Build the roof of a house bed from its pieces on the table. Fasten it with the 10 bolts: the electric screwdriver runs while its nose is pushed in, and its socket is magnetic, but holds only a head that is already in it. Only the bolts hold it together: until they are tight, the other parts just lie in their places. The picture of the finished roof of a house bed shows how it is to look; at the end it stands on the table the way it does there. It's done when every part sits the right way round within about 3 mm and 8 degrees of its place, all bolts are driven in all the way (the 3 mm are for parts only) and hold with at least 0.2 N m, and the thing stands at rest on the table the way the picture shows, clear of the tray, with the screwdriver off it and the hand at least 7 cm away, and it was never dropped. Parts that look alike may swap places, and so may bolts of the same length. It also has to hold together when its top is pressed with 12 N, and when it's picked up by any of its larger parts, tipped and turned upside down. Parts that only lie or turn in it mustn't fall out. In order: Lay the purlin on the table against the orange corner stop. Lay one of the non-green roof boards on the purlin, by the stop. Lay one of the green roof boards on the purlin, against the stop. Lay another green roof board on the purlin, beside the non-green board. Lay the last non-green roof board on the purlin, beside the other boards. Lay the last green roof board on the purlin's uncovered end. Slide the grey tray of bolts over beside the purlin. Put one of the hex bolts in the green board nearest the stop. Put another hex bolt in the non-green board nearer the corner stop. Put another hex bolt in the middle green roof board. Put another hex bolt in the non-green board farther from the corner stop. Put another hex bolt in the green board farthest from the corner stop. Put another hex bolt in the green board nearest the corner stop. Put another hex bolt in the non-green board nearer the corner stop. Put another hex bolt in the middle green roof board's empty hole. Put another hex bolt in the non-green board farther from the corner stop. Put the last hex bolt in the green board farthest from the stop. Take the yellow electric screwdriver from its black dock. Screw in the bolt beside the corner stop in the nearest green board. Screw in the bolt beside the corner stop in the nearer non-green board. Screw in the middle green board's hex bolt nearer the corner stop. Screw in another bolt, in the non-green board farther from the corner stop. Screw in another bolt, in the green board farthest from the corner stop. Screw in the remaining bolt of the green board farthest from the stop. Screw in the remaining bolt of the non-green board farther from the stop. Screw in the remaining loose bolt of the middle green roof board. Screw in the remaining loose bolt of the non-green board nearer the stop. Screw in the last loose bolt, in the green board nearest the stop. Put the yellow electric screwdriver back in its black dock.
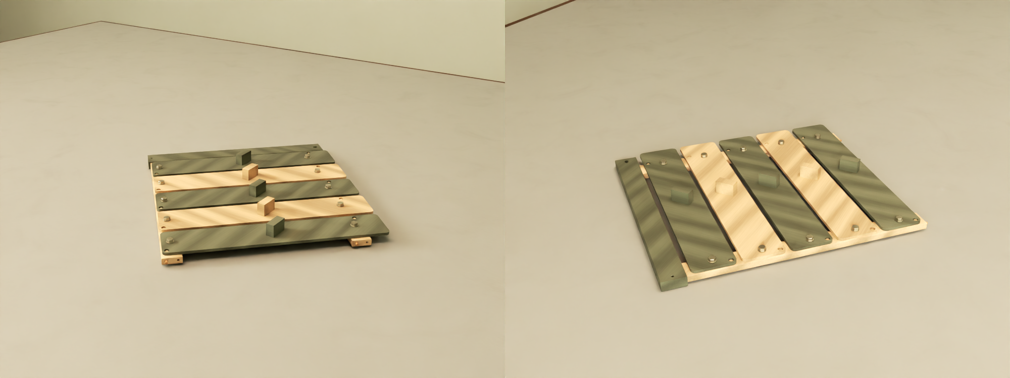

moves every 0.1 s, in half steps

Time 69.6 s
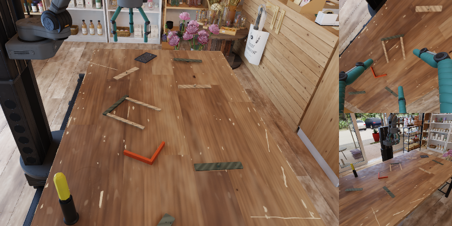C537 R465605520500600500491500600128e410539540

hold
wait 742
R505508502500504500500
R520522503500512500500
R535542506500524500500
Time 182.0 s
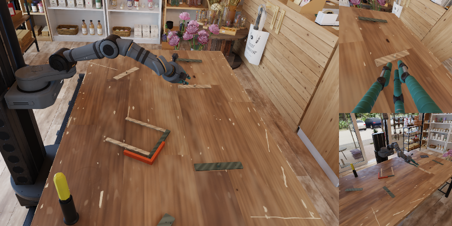C537 R536678568550557565563424517021e442620531

R562500584490472448500
R560508581490476453500
R552520565492484461500
R537532543495490471500
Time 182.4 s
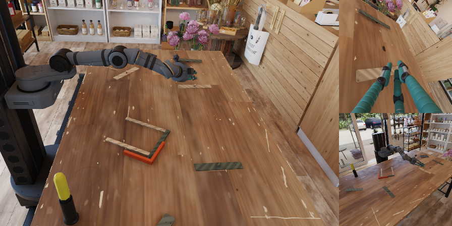C537 R547681585555545571533411532021e449635537

R523544521497494481500
R515546506499498489500
R506540499
R502528499
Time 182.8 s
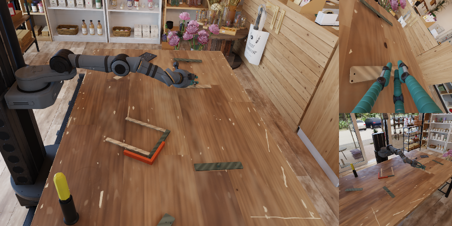C537 R550690586556542571526409534021e451646537

R502514499
hold
hold
hold
hold
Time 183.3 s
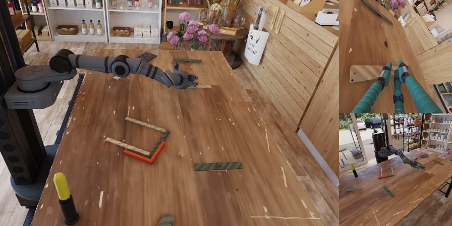C537 R550691586556542571526409533021e451648537

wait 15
R501504502
R502508504
R502510504
R503510501
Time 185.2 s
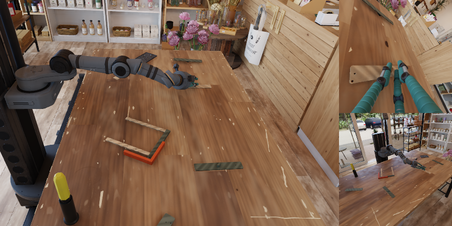C537 R550692587556542571526409533021e451649537

R502512499
R500512500
R498508501
R500506500
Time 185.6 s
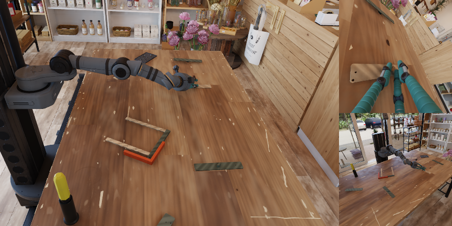C537 R550695587556542571526409533021e451651537

R500506500
R502506499
R502504499
R502506499
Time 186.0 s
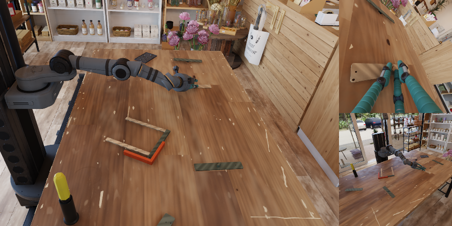C537 R550695587556542571526409533021e451652537

R500500500
hold
hold
hold
hold
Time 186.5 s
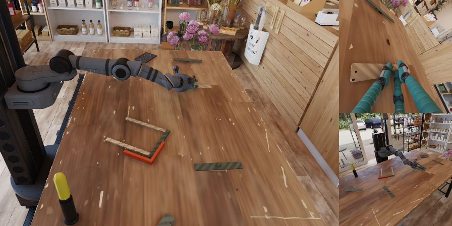C537 R550695587556542571526409533021e451651537

hold
R500500500500500500487
R502502499
R502504499
hold
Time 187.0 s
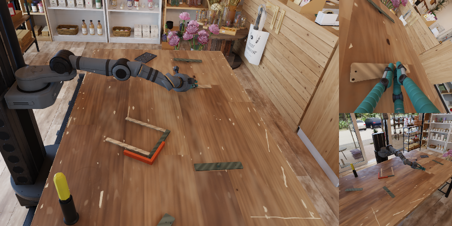C537 R551696587556542571526409533011e452652536

hold
R500494500
R500480500
R500470500
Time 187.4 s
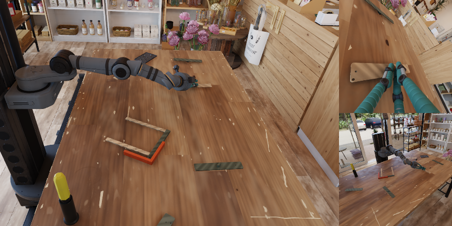C537 R551693587556542571526409533010e451650536

R500470500
R499482498
R500492500
hold
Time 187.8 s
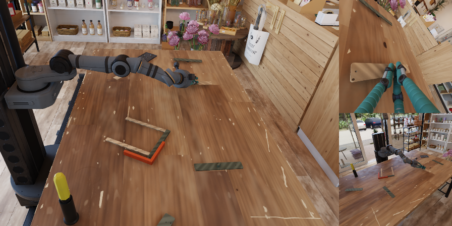C537 R551690587556542571526409533010e451647537

hold
hold
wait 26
R498492501
R498474501
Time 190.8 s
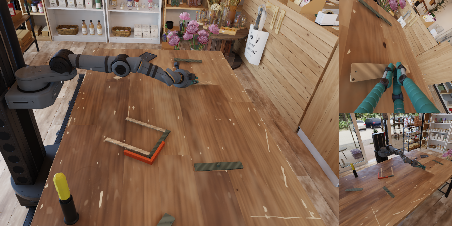C537 R551688587556542571526409533010e451647537

R496454502
R495438498497498499500
R490432490487496493500
R486438474473492485500
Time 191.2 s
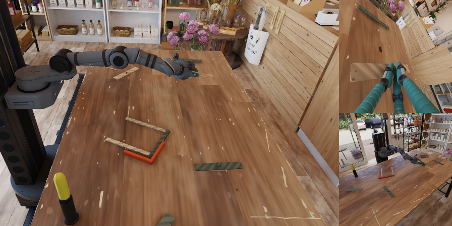C537 R549675585557545569521411540010e449636538

R479452461461486478500
R472472449449480473500
R467484440441474471500
R466488439439472472500
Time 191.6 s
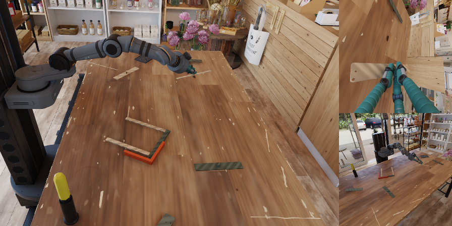C537 R543668574558558558495431573010e443623538

R466490439437470473500
R466494441438468475500
R466496443438468479500
R469496439438466482500
